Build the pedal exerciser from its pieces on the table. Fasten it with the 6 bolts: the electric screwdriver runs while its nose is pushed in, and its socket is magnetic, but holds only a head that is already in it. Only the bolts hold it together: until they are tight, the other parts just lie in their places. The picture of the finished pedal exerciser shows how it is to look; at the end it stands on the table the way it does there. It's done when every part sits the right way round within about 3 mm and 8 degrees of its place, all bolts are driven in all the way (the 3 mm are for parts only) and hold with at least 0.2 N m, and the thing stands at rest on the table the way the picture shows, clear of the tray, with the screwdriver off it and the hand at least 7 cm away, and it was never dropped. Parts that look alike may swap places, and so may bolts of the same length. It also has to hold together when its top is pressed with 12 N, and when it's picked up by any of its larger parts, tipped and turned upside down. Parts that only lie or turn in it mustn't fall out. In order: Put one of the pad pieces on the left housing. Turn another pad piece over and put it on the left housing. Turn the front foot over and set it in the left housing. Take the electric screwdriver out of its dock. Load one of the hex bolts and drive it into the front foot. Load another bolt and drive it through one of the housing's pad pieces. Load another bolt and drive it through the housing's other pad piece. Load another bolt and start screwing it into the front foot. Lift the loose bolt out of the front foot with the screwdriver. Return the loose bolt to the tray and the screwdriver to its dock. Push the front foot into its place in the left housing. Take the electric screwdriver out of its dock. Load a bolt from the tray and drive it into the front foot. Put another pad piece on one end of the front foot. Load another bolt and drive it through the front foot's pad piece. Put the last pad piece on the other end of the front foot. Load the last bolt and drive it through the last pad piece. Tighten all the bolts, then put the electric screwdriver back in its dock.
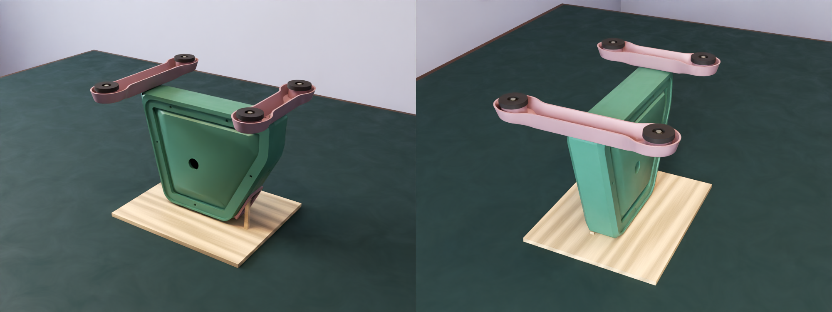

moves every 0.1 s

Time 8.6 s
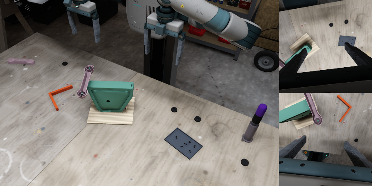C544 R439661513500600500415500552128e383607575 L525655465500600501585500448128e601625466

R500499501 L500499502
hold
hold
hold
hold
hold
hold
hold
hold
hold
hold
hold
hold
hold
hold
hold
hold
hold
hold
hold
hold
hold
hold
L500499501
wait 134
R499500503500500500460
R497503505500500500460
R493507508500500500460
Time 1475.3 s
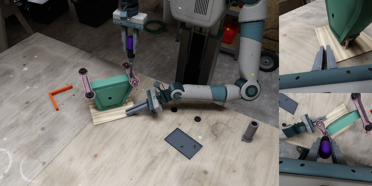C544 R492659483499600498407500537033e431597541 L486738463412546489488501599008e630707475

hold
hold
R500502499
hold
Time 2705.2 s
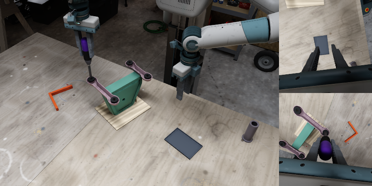C544 R447658473500600499405500531033e409596550 L547683439500600500570500572040e629593434

R511501496506500510500e518490470
R516501493509500514500
R520502490511500517500e537483450
R522504489512500519500e545480445
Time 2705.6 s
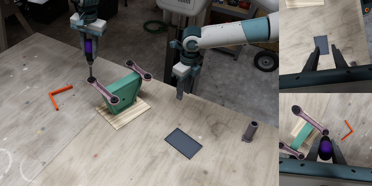C544 R451658471487599507406486530033e416592540 L547683439500600500570499572040e629592434

R522505489512500519500e549477446
R520505491510500516500e546479454
R515505494507500513500
R509503498
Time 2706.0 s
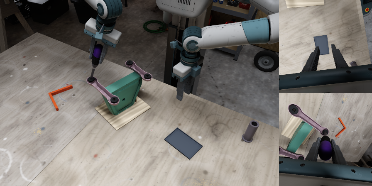C544 R457659467469593518411464527033e430585525 L547683439500600501570500572040e629593434

R504502500502500503500
hold
hold
hold
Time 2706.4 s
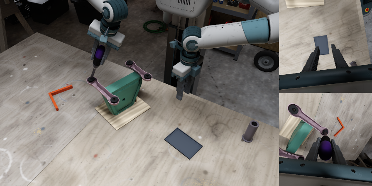C544 R458659467466592519412461527033e433584523 L547683439500600500570500572040e629593434

hold
hold
hold
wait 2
Re501499499
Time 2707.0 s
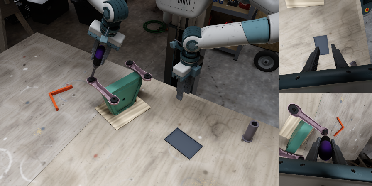C544 R458660467465592520412461527033e433584522 L547683439500600500570500572040e629593434

R500499502
R500497502e503491499
R501493502e505488499
R502489501e506484499
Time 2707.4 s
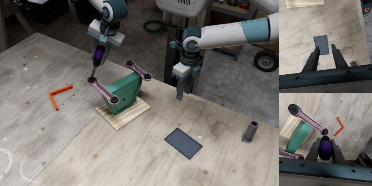C544 R458659467466592520412462527033e433582523 L547683439500600501570499572040e629593434

R504483497499500498500
R506478492498500497500
R510477484496500494500
R513478476494500491500
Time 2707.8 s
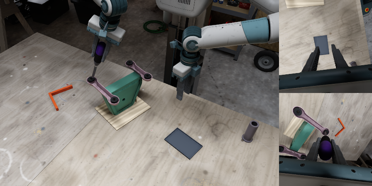C544 R460653463470594518410466527033e435578523 L547683439500600500570500572040e629593434

R518482465492500488500
R522486456490500485500
R525492452490500484500
R526498452489500483500
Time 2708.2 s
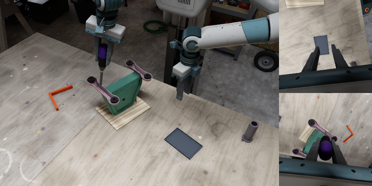C544 R467649450485598509406483530033e437579520 L547683439500600500570499572040e629593434

R523502458491500485500
R518502466492500488500
R513502476494500492500
R509502486496500495500
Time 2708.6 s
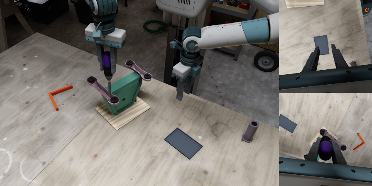C544 R473651439498600501405498531033e440583517 L547683439500600501570499572040e629593434

R505501494
hold
hold
hold
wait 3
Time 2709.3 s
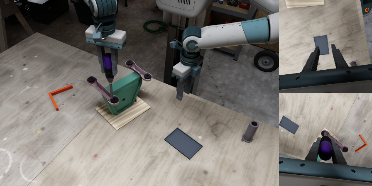C544 R474651437499600500405499531033e440585516 L547683439500600501570499572040e629593434

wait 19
R500500503
R502502504
R503505507e499502501
R504508510
